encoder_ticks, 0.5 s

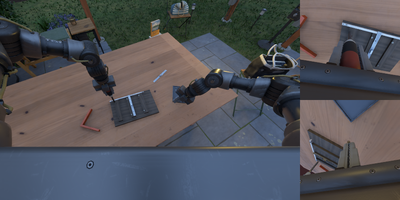R joints 62 40 -92 94 -45 -7 -11, 498 -170 78, 8 48 -87, -56 -71 -44, 2. L joints 94 28 -125 98 -57 -1 -2, 515 251 151, 1 1 -100, 34 -94 -1, 32. Torso joints 831. Base. Head 0 60. Camera 116 0 750, 50 0 -87, 0 -100 0
2750,2502,1001,3113,1534,1974,1922,2,3119,2371,625,3161,1398,2035,2027,32,831,0,0,2048,2047,2731

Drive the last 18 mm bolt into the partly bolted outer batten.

2698,2579,990,3168,1707,2063,1534,0,3114,2373,624,3157,1403,2035,2022,10,831,0,0,2048,2048,2730
